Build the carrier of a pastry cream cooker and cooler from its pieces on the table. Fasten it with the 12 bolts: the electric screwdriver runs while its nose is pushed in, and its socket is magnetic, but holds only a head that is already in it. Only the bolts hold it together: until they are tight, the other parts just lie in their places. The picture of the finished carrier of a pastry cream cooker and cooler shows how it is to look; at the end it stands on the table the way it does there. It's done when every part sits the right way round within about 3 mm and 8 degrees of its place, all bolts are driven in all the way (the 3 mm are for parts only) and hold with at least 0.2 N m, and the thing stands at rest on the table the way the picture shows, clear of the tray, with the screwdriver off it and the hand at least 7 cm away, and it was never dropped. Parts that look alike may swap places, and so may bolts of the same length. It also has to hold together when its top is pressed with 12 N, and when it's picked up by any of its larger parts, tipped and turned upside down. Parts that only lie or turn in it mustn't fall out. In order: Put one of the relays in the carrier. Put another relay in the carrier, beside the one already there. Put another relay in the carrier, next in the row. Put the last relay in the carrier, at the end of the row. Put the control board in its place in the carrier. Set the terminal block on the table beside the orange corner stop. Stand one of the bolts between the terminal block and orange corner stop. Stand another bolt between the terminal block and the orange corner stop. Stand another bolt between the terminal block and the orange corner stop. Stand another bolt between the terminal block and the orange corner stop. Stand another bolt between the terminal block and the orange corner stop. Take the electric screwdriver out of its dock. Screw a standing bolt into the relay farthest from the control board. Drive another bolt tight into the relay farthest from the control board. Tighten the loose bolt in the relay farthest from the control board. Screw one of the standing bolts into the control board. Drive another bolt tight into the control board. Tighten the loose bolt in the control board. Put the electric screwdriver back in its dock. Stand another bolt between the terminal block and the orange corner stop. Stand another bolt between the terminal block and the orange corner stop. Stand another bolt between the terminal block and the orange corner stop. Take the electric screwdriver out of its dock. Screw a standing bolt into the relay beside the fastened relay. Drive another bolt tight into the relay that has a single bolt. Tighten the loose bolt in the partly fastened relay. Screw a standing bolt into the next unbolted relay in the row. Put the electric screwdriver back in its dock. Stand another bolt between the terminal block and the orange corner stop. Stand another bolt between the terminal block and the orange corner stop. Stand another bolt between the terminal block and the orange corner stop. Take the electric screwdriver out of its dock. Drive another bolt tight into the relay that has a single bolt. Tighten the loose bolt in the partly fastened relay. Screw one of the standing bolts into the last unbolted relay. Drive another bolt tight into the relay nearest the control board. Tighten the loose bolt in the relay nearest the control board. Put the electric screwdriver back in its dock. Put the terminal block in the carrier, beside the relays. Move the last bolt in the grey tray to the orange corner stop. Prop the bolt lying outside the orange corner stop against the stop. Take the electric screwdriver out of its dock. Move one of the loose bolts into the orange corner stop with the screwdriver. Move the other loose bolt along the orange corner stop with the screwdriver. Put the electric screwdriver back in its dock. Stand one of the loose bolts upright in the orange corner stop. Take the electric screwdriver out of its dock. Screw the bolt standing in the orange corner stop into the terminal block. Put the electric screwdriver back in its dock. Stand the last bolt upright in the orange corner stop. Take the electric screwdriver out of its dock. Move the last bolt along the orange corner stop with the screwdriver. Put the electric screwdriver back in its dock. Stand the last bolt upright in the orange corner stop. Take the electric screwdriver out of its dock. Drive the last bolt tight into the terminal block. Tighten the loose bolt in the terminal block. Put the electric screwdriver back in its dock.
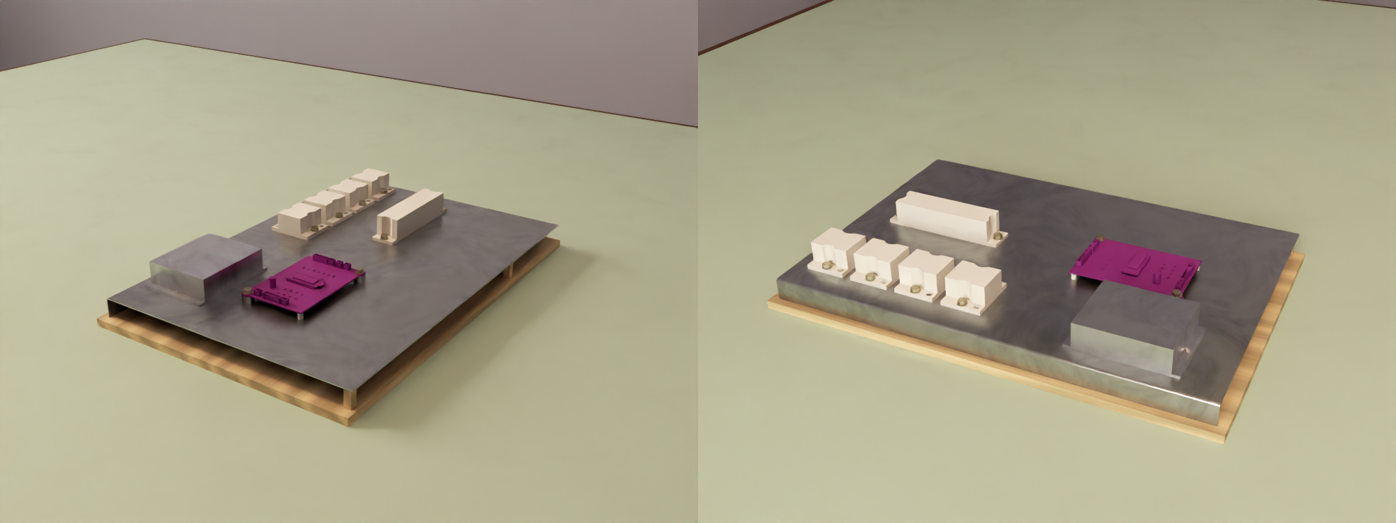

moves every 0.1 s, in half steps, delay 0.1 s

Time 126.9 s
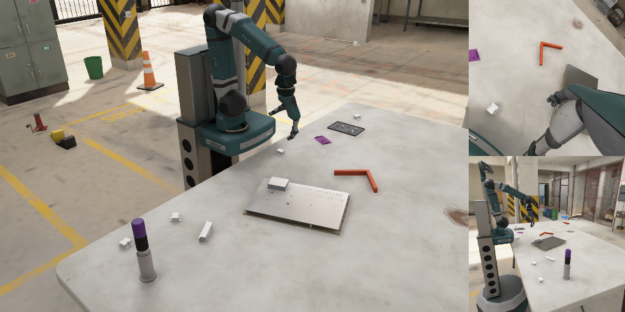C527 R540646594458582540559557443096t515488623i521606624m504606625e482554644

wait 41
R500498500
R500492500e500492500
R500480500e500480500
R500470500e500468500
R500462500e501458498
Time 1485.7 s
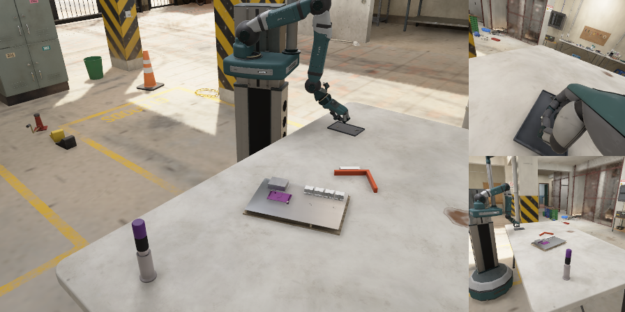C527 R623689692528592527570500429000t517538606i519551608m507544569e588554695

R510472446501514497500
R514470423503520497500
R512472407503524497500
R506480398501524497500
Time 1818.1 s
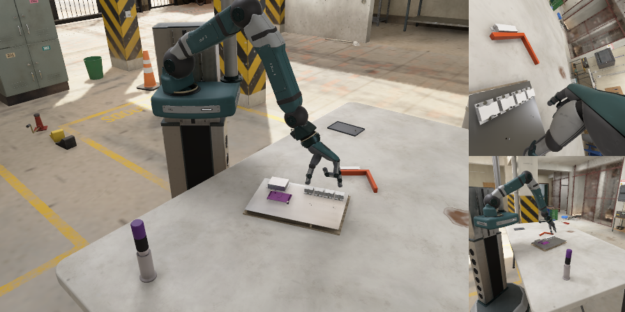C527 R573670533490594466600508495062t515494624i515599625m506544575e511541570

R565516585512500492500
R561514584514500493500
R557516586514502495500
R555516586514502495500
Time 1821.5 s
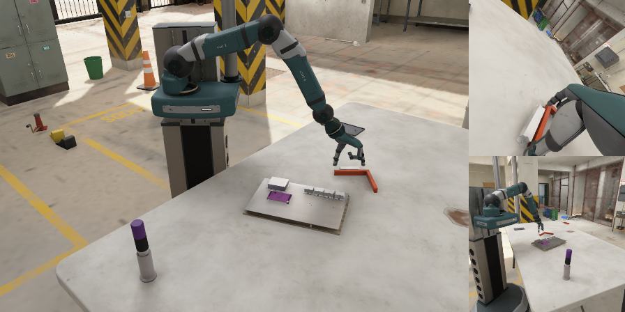C527 R606686586500600494600500493062t515494624i515599625m506544575e529560594

R506520504500498500500
R504516502
R500516502
R498514502
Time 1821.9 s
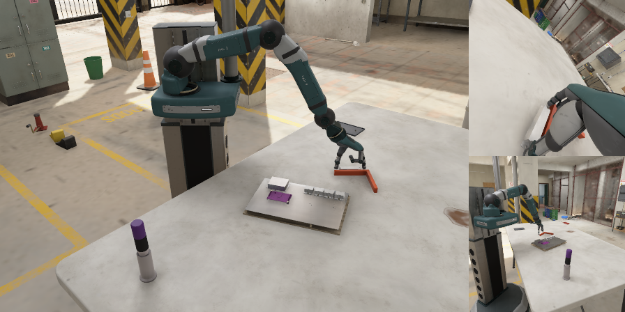C527 R607690586499600494600500494062t515494624i515599625m506544575e530563595

hold
R500502500
hold
hold
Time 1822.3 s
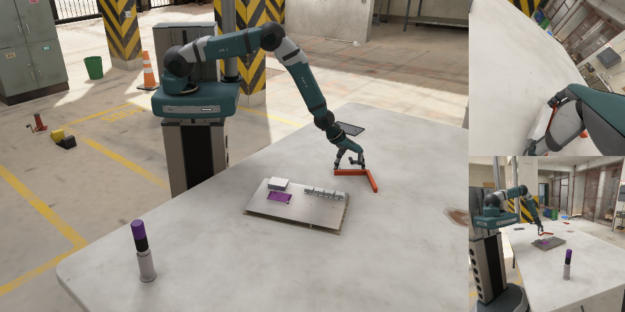C527 R607691586499600494600500494062t515494624i515599625m506544575e530564595

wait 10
Rt500502500i500499500
Rt500513500i500488500
hold
Rt500512500i500489500
Rt499500500i500502500
Rt500503501i500498501m500500498
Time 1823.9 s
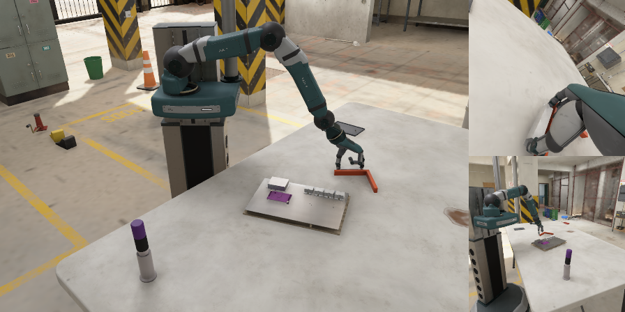C527 R607691586500600494600500494047t516505624i515589625m506544575e530564595

Rt500506501i500494501m500500497
Rm500500497
Rt500507500m500500497
Rm500500497
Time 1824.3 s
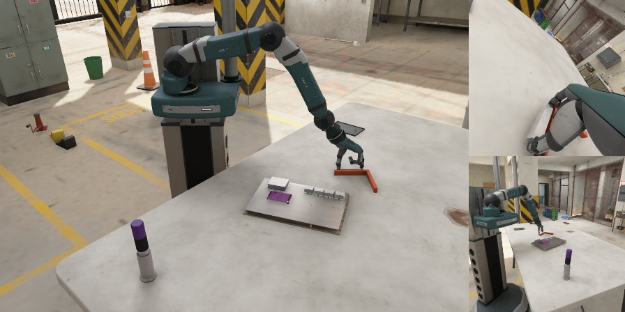C527 R607691586499600494600500494046t515506625i515589626m506544570e530564595

Rm500500497
Rm500500497
Rm500500497
Rm500500497
Rm500500497
Rm500500497
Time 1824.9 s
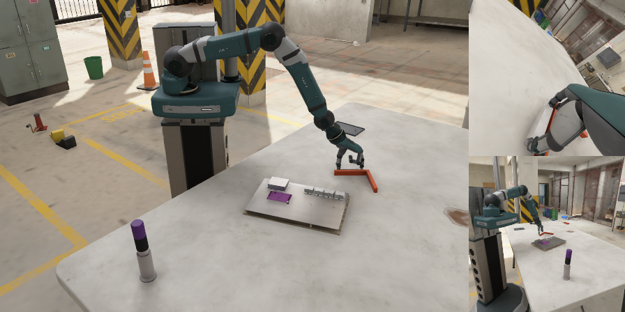C527 R607691586500600494600500494046t515506625i515589626m506544566e530564595

hold
Rm500501498
hold
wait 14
R500490498
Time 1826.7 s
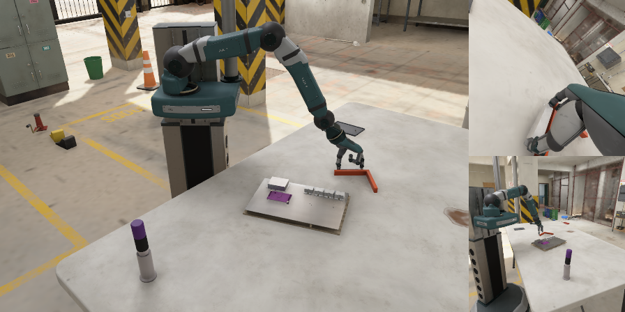C527 R607691586500600494600500494046t515506625i515589626m506545563e530564595

R500472498
R500456498i501494500
R500450498
R495446484500502500500
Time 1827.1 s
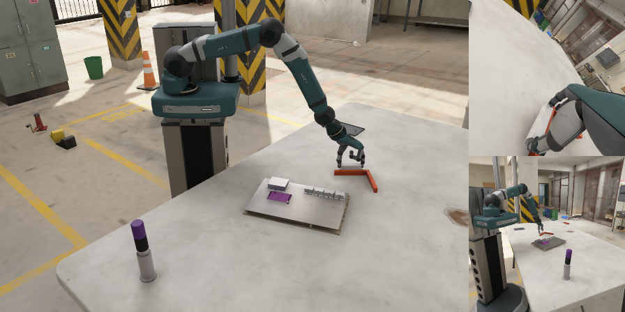C527 R607686586500600494600500494046t515506625i515589626m506545563e529560595

R485442463498504502500i500493500
R476446441496506502500t500507500
R465460425496510502500
R457476416496512502500
